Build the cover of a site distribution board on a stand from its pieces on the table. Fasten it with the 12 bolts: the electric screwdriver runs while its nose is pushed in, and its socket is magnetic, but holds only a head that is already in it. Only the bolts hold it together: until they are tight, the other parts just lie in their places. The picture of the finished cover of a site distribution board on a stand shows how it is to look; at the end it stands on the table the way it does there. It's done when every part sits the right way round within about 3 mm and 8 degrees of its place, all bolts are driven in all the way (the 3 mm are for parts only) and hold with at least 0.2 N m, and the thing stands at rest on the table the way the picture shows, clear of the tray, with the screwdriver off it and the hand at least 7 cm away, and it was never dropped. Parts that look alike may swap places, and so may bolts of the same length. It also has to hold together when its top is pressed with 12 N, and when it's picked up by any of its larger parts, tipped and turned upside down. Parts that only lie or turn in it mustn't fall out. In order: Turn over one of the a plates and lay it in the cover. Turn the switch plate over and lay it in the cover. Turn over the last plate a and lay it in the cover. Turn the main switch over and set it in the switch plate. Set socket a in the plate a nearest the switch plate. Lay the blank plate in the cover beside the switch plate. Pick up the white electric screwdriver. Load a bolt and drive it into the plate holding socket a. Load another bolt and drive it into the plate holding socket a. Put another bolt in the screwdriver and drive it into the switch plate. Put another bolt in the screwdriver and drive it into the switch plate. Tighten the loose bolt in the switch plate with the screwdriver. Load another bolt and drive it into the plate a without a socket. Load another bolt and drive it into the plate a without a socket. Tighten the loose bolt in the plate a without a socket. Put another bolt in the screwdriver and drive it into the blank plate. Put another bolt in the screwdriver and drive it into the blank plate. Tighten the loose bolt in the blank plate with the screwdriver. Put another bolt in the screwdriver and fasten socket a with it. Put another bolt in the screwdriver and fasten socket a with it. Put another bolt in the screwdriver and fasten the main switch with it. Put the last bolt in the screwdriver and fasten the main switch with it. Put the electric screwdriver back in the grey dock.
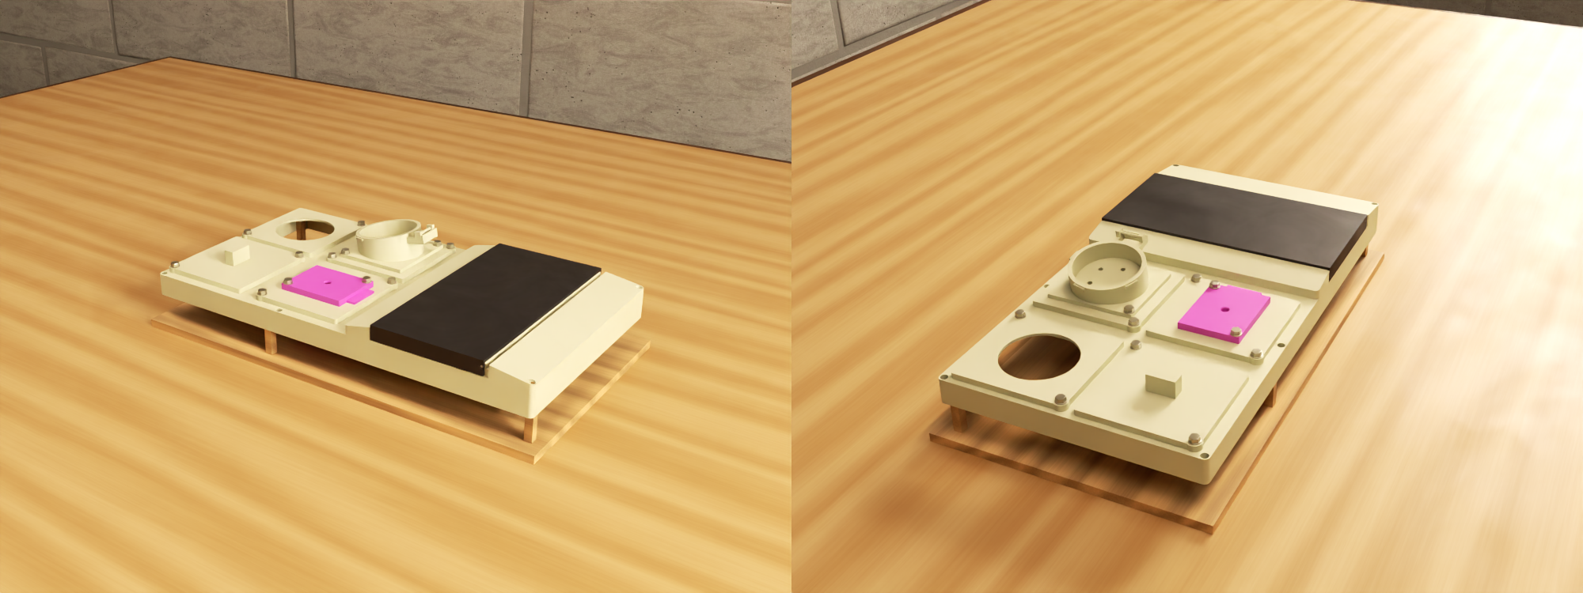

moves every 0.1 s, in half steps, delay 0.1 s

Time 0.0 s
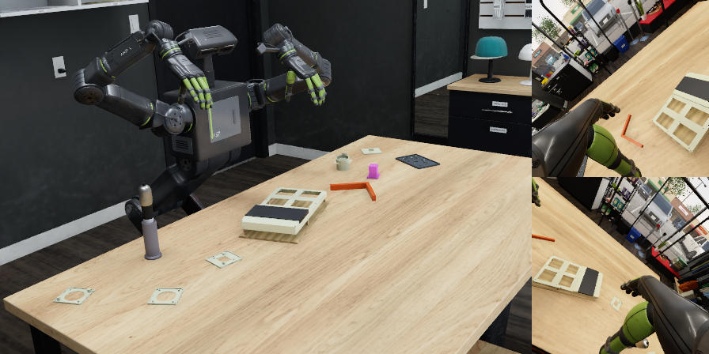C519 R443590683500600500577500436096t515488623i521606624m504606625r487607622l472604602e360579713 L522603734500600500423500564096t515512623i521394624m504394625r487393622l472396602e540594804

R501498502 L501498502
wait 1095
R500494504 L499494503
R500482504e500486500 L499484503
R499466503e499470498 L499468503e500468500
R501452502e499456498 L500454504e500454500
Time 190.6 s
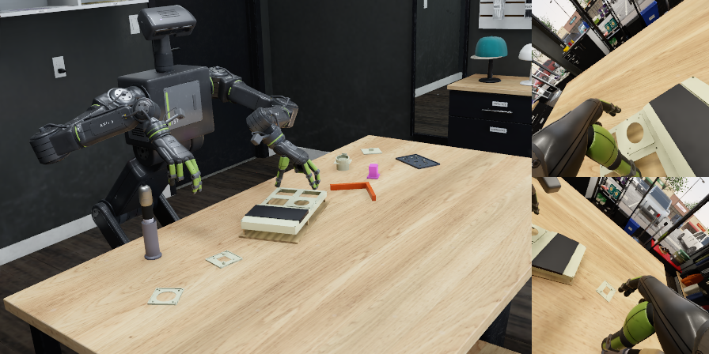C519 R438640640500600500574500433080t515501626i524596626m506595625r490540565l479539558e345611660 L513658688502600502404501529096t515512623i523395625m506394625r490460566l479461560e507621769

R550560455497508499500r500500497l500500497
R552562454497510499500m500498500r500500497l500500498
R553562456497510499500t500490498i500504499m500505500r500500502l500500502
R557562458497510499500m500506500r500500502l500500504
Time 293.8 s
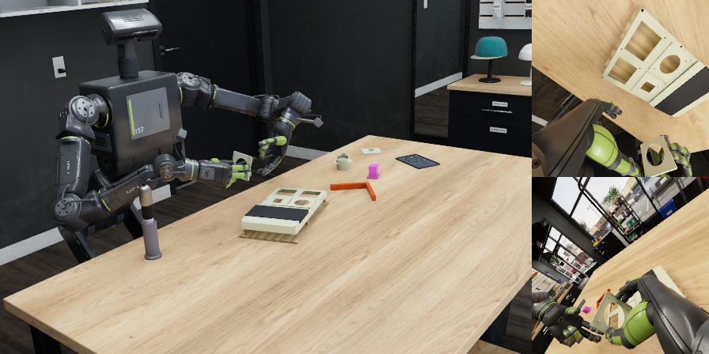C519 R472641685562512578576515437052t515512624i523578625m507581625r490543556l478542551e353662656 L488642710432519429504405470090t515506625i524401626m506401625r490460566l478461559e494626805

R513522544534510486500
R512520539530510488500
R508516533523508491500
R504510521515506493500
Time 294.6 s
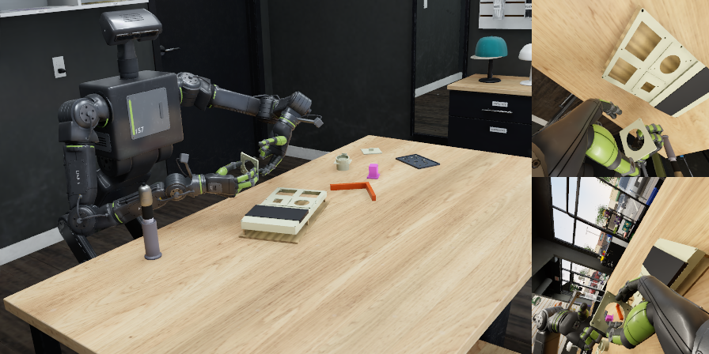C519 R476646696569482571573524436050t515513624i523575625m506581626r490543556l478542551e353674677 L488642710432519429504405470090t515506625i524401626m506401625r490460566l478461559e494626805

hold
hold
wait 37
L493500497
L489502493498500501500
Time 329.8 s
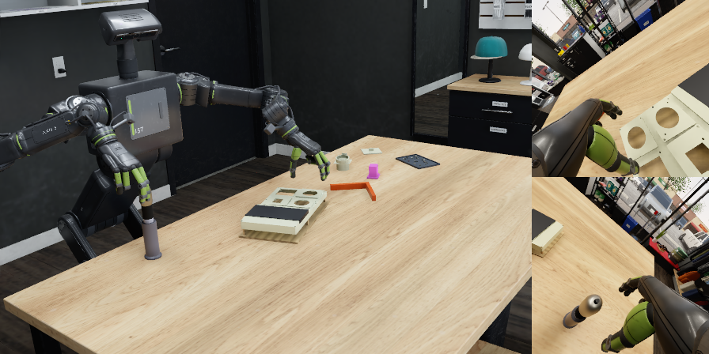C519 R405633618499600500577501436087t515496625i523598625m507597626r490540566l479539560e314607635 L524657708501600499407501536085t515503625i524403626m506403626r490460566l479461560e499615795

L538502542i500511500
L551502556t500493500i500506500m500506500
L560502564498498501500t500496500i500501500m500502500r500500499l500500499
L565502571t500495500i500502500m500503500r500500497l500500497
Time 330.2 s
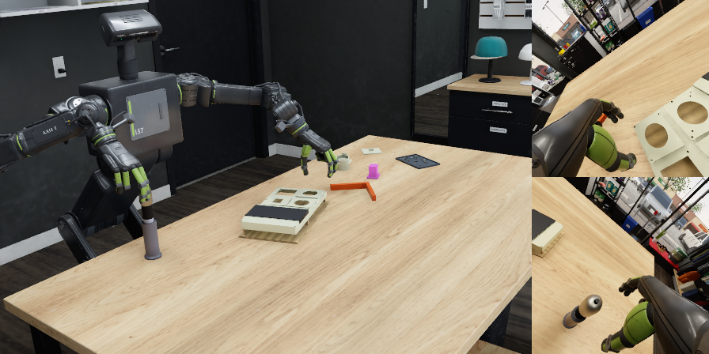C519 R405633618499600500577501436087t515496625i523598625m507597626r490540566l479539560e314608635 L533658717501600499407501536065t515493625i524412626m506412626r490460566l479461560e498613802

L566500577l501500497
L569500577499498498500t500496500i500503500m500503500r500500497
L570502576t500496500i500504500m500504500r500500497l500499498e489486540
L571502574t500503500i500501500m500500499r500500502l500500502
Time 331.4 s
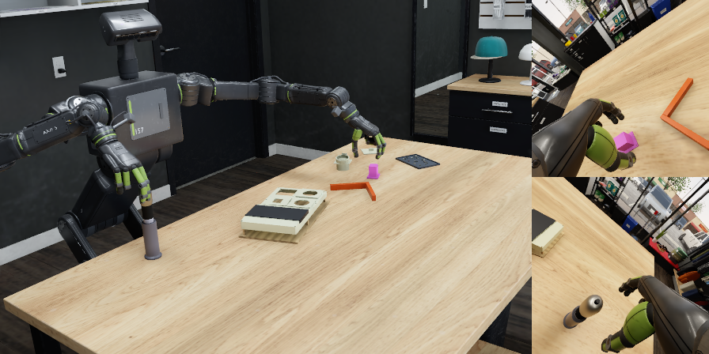C519 R406633618499600500577501436087t515496625i523598625m507597626r490540566l479539560e314608635 L579660765500600498406501533060t515491625i524416626m506415626r490460566l479461560e494610818

L523496530501498497500
L509496515e502492499
hold
hold
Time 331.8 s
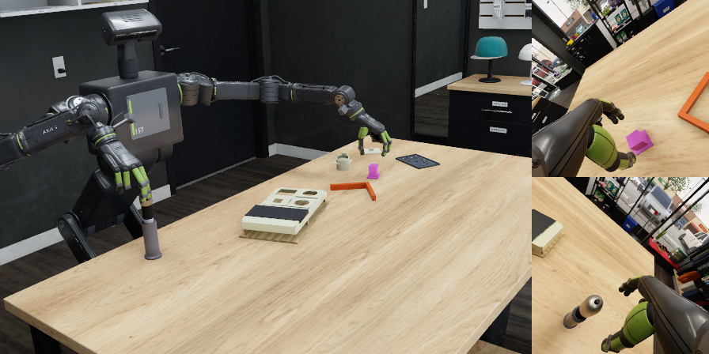C519 R406633618499600500577501436087t515496625i523598625m507597626r490540566l479539560e314607635 L585660770501600499405501532060t515491625i524416626m506415626r490460566l479461560e495610817

hold
hold
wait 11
L500500500
L500506500t500495500i500505500m500506500
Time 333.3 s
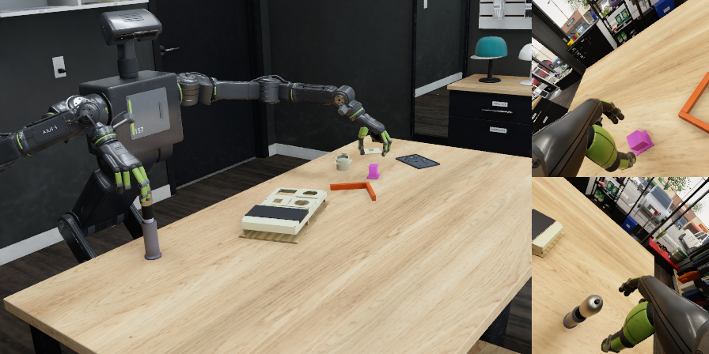C519 R406633618499600500577501436087t515496625i523598625m507597626r490540566l479539560e314607635 L585660770501600499405501532060t515491625i524416626m506415626r490460566l479461560e495610817

L497516499t500489500i500511500m500512500
L494524499t500493500i500507500m500507500
L497530499t500495499i500502499m500502499r500500499l500500499
L499532498502500499500t500491498i499504499m500504498r500500497l500500497
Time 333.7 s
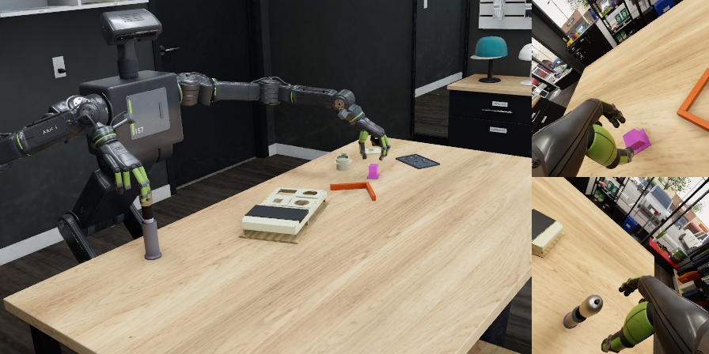C519 R406633618499600500577501436087t515496625i523598625m507597626r490540566l479539560e314607635 L584666770501600499405501532043t515482624i524424625m506424625r490460566l479461560e495612816

L500528500t500488498i499506499m500506498
L498524501r500500497l501500497
L499518503500498500500t501494499i500505500m500504500r500500497l501499497
L498512501t500507502i501498501m500498502r500500502l500500502
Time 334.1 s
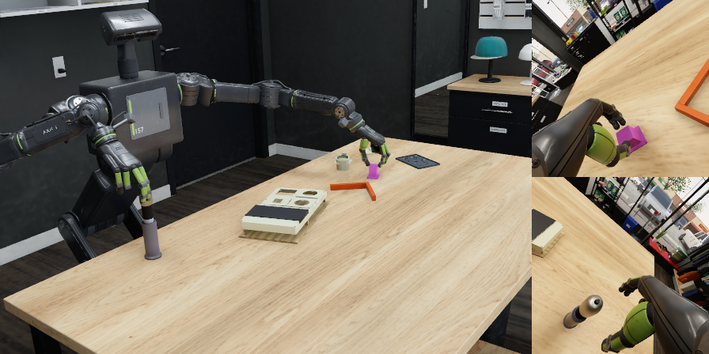C519 R406633618499600500577501436087t515496625i523598625m507597626r490540566l479539560e314607635 L585672770501600499405501532026t515472623i523430625m506430624r490460562l479461556e495614815

L498510501t500509502r500499503l499500503
L498506501t499509502m500497501
L500502500t500503500r500500502l500500502
hold
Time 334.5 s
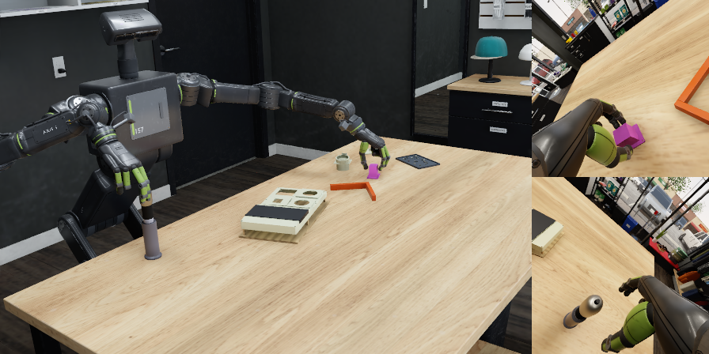C519 R406633618499600500577501436087t515496625i523598625m507597626r490540566l479539560e314607635 L585674770501600500405501532038t515481625i524427625m506427625r490459565l478461559e495615814

Lt500499500
Lt500494500i500505500m500505500
hold
Lt500495500i500506500m500505500
Lt500495500i500506500m500505500
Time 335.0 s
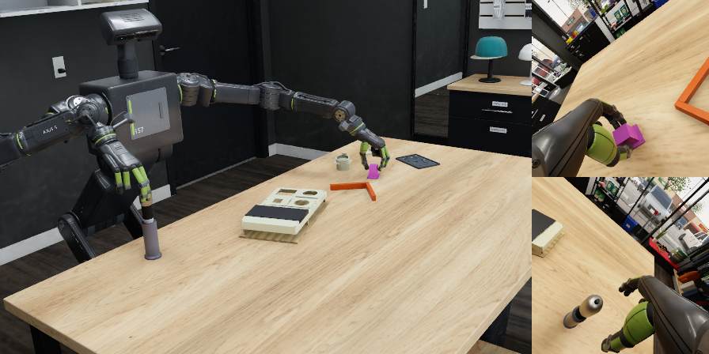C519 R406633618499600500577501436087t515496625i523598625m507597626r490540566l479539560e314607635 L585674770501600499405501532028t515475624i524432626m506432625r490460566l479461560e495615814

Lt500496500i500506500m500505500
Lt499500500i500501500m500505500
Lt500496499i499502499m500501499
Lt501491497i499504498m500502498r500500498l500500498
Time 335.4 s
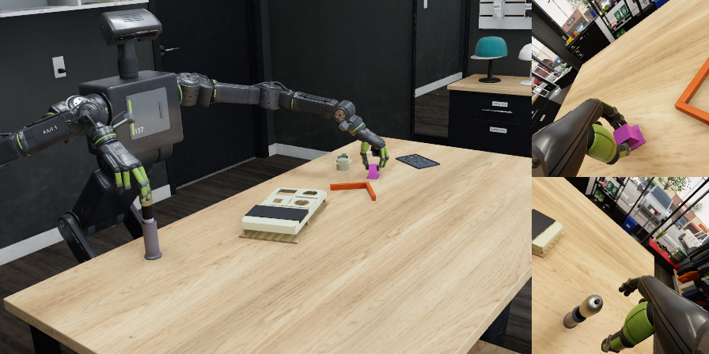C519 R406633618499600500577501436087t515496625i523598625m507597626r490540566l479539560e314607635 L585674770501600499405501532025t515475625i524435626m506435626r490460566l479461560e495615814

Lt501486496i499506498m500504497r500500497
Ll501500497
Lt501489498r500500497
Lr500500497l501499497
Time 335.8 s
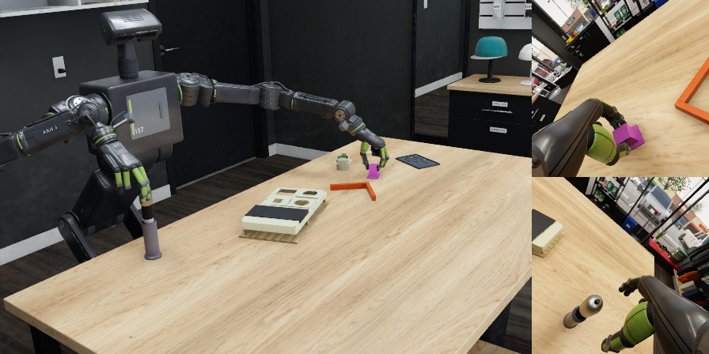C519 R406633618499600500577501436087t515496625i523598625m507597626r490540566l479539560e314607635 L585674770501600499405501532023t515472624i524435625m507435625r490460563l479461557e495615814

hold
Lm499505499r500500497l500500498
Lt501489497l500500498
Lr500499497l500500498
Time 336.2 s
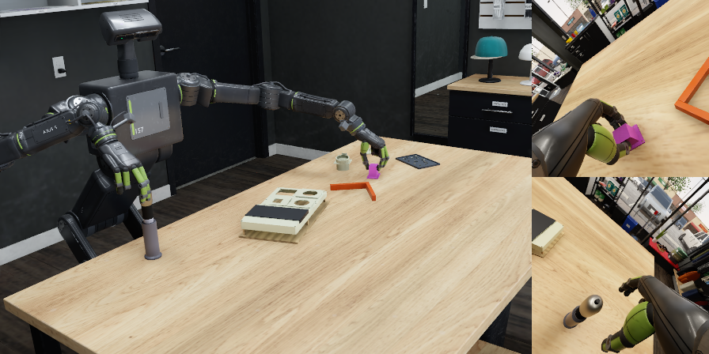C519 R406633618499600500577501436087t515496625i523598625m507597626r490540566l479539560e314607635 L585674770501600499405501532023t515472624i524435625m506435625r490460559l479460554e495615814

Ll500499498
Lr500499498
Lr500499498l500499499
hold
Lr500499499l500499499
Lr500498499
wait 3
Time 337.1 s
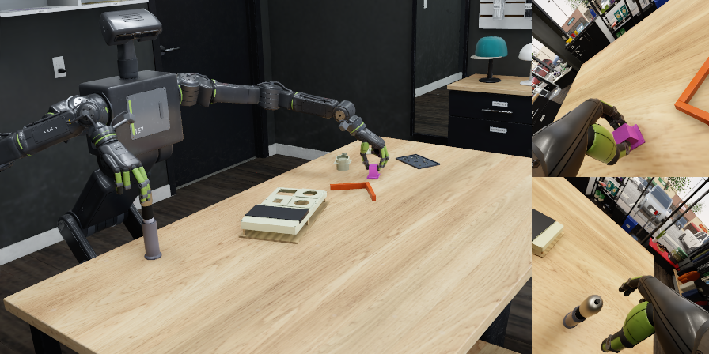C519 R406633618499600500577501436087t515496625i523598625m507597626r490540566l479539560e314607635 L585674770501600499405501532022t515472624i524435625m506435625r490457556l478458551e495615814

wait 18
R502494499502500496500
R507484496506502491500i500498500m500499500 L497494502
R514470492515504482500t500511500i500487500m500489500 L497486502
R522456486523506469500 L498478501
R532444483533508458500i500495500m500490500 L496466498
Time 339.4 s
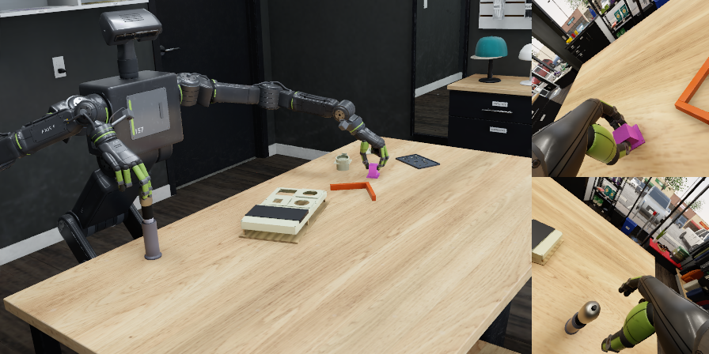C519 R408630617506600506576499435080t515498625i523593625m507595626r490540566l479539560e313607635 L585673770501600499405501531022t515472624i524435625m506435625r490457556l478458551e495614815

R541434479538510451500t500501499i500497500 L492456498498502501500
R546436483540510450500t500502500 L479454489493504504500
R548444494540510450500t501500500i500499500 L463456478487506510500
R552454512538510451500t500506500i500497500m500496499r500500499l500500499 L450464468483508515500
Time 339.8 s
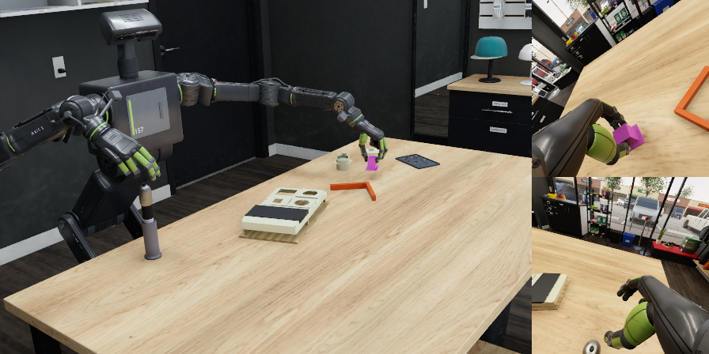C519 R420615615543584533569493428063t515507625i523585625m507585626r490540566l479539560e314608635 L582664768499600496406500533022t515472624i524435625m506435625r490457556l478458551e494611819

R559466534537508454500t500510500i500495500m500494499r500500497l500500497 L439472462478512518500
R560480552533508458500t500511499i500494500l501500497 L429482457473514521500
R558496563528508462500t500498500i500502500m500503500r500500501l500500501e504518500 L425482454471514522500
R555510574526508465500l500500502 L424482453471512522500e489494523
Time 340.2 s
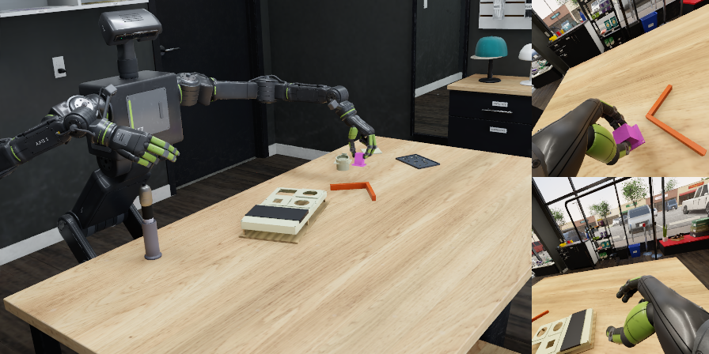C519 R434608623569554548561491421048t515517624i523580625m507579625r490540564l479539557e315612635 L568659759484597480409494542022t515472624i524435625m506435625r490457556l478458551e491611825

R551520583523506469500t500493500e520546502 L425480450471514522500
R549528587521504473500 L426476449471514522500
R545540585521504477500 L426484452472514524500m500506498
R541536585517504478500 L428478455471514522500
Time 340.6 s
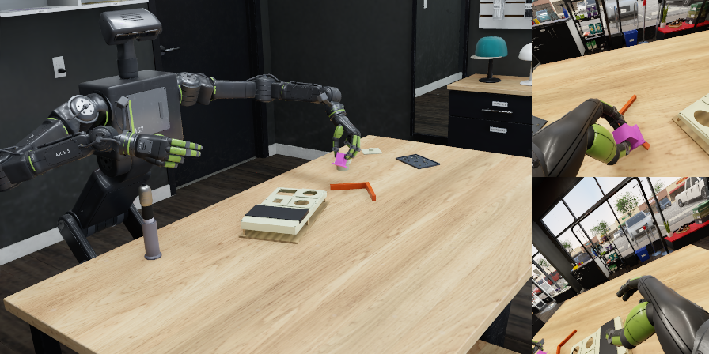C519 R446613642580529552556492418060t515509624i523584625m507584625r490540566l479539559e322628636 L551655747467587463415490552022t515472624i524435625m506435625r490457556l478458551e489611828

R537540587515504482500 L425478454471514522500e493500511
R532542583513504483500 L425478454471514522500m500505498
R527546578510504487500 L425478454473512521500
R521552581509504488500 L421482455474512523500
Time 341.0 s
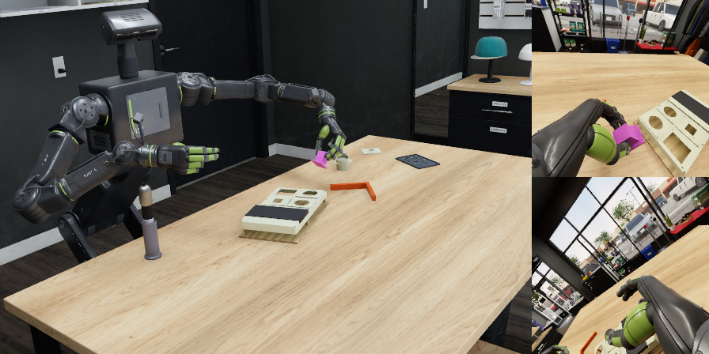C519 R454622660584512552553494416060t515509624i523584625m507584625r490540566l479539559e334655651 L535650737449571451423489563022t515472624i524435625m506435625r490457556l478458551e487612831

R519556585509502488500 L421482455471514522500
R519554585509502488500e521578611 L423484451471514522500
R521548581510502489500 L426482449473514521500e502520492
R525542576508502490500 L426484445473514521500
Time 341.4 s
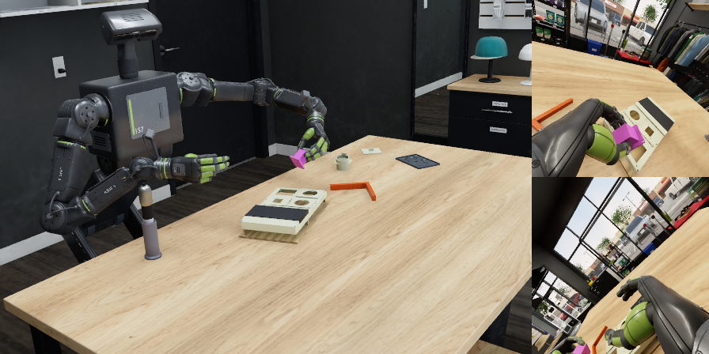C519 R458632676586502551551495414060t515509624i523584625m507584625r490540566l479539559e338669669 L519646728436553445431490571022t515472624i524435625m506435625r490457556l478458551e487615831

R526534569506502491500 L427486446473512521500
R528526558506500494500 L423486447473512521500
R528512542502500496500 L425482450473514521500e494556475
R525504525 L427482451475514520500e488570470
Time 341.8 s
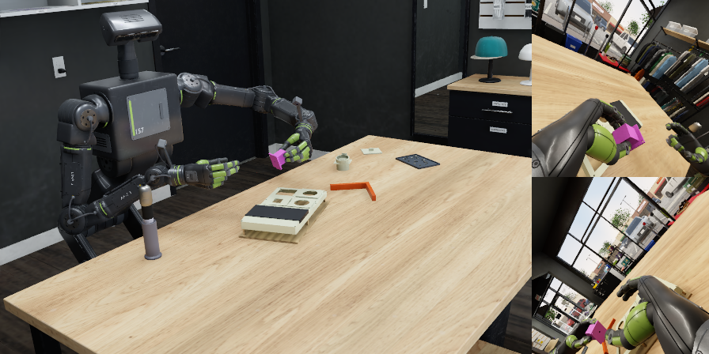C519 R465640692586494550550497414060t515509624i523584625m507584625r490540566l479539559e344678694 L501642715422527443440496580022t515472624i524435625m506435625r490457556l478458551e487625826

R518502510 L435484455477512519500e483574468
R509500504 L450488465482508513500e483562473
L466492479489504509500
R498496501 L483496492494502506500
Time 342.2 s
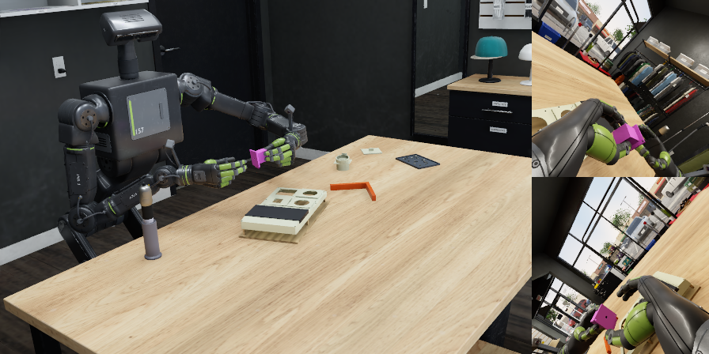C519 R469641695586493550550497413060t515509624i523584625m507584625r490540566l479539559e347679695 L489638706416509447447502585022t515472624i524435625m506435625r490457556l478458551e484637820

L493498497
hold
hold
L497498499
hold
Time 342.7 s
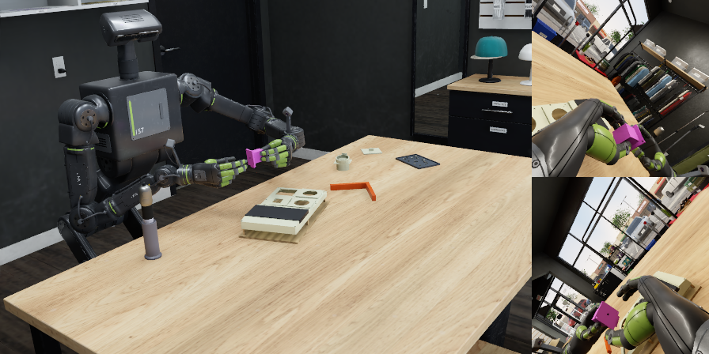C519 R469640695586494550550497413060t515509624i523584625m507584625r490540566l479539559e347679696 L487638706415506447447503585022t515472624i524435625m506435625r490457556l478458551e484638820

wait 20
R500498500
R504498500502500499500
R511498503
R517496508501500497500
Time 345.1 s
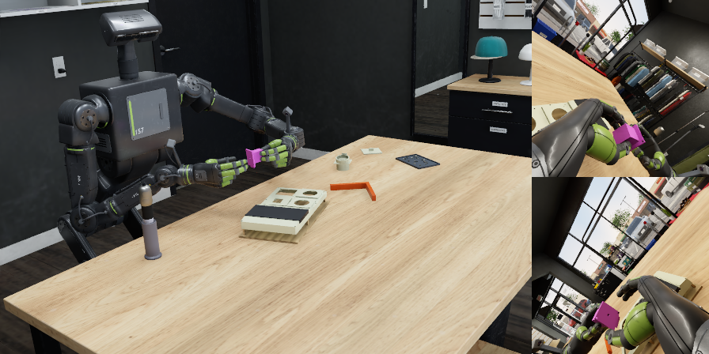C519 R470640695586493550550497413060t515509624i523584625m507584625r490540566l479539559e348679696 L487638706415506447447503585022t515472624i524435625m506435625r490457556l478458551e484638820

R523496511
R526496512501500497500
R526496512
R523496511
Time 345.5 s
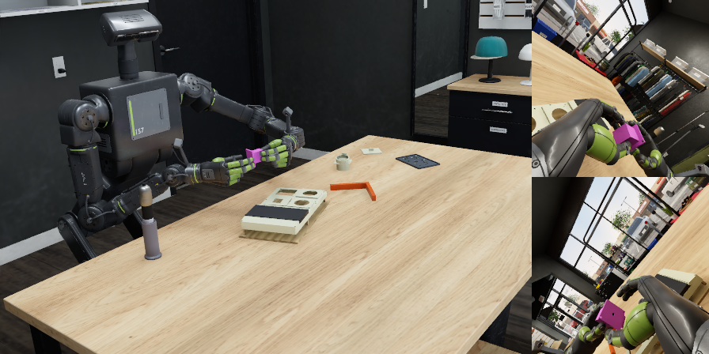C519 R476640698586491550550497413060t515509624i523584625m507584625r490540566l479539559e353679699 L487638706415506447447503585022t515472624i524435625m506435625r490457556l478458551e484638820

R518496510
R511496507
R508496505
R507496503
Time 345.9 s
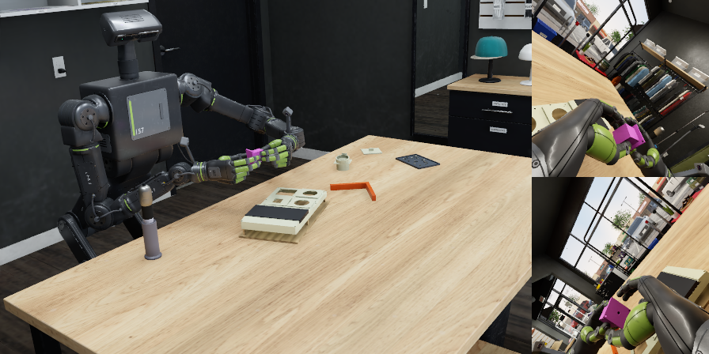C519 R480639700586491550550497413060t515509624i523584625m507584625r490540566l479539559e359679702 L487638706415506447447502585022t515472624i524435625m506435625r490457556l478458551e484638820

R504498502
R501498502
R501498502502500499500
R500498500
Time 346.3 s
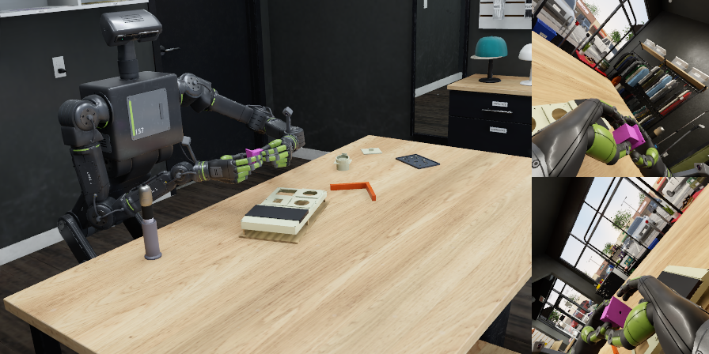C519 R481639701586491550550497413060t515509624i523584625m507584625r490540566l479539559e359679702 L487638706415506447447503585022t515472624i524435625m506435625r490457556l478458551e484638820

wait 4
Rt500503500i500499500m500499500
Rt500507500i500495500m500495500
hold
Rt500505500i500495500m500495500
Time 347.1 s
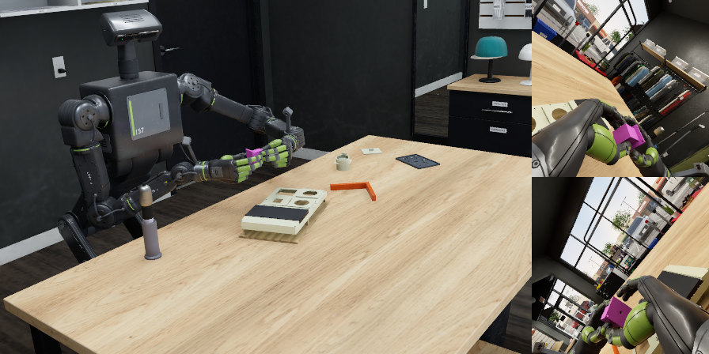C519 R481639701586491550550497413053t515513624i523581625m507581625r490540566l479539559e360679702 L487638706415506447447503585022t515472624i524435625m506435625r490457556l478458551e484638820

Rt500504500i500495500m500495500
Ri500495500
Rt500503500i500495500m500496500
Rt500504500i500495500m500496500
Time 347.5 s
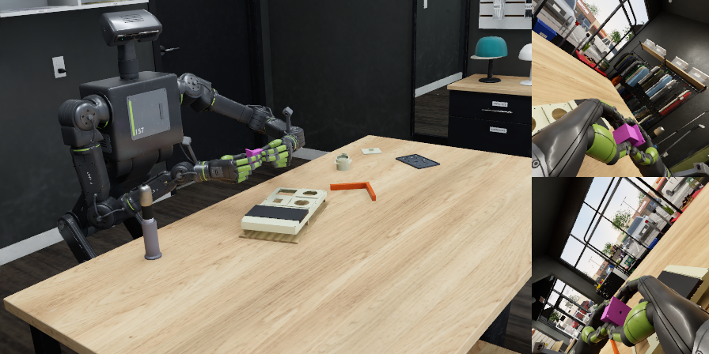C519 R481639701586491550550497413042t515518624i523575625m507576625r490540566l479539559e360679702 L487638706415506447447503585022t515472624i524435625m506435625r490457556l478458551e484638820

Ri500495500m500496500
Rt500504500i500495500m500496500
Rt500499500i500495500m500496500
Ri500495500m500496500
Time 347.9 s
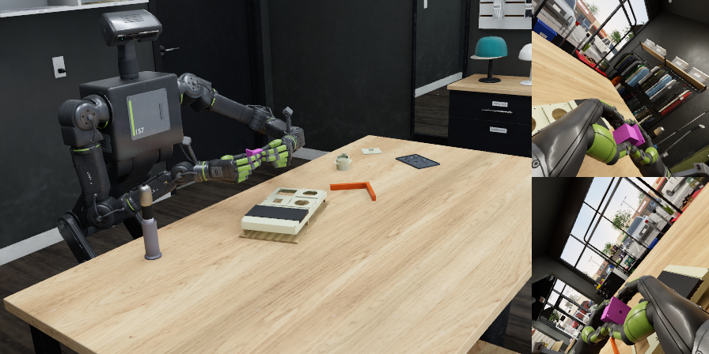C519 R481639701586491550550497413035t515521624i523570625m506571625r490540566l479539559e360679702 L487638706415506447447503585022t515472624i524435625m506435625r490457556l478458551e484638820

Ri500495500m500496500
Ri500495500m500496500
Ri500495500m500496500
Ri501500500m500496500
